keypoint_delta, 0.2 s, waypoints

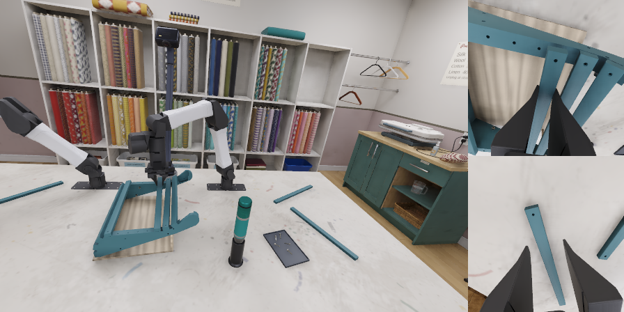R -979 498 689, 4 99 -14, 99 -5 -10, 44. L -255 450 751, 7 99 -13, 96 -3 28, 19. Camera 556, 4 37 93, 99 -11 0

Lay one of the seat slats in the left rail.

R500500500500500500500500500 L498507498494500501515500507
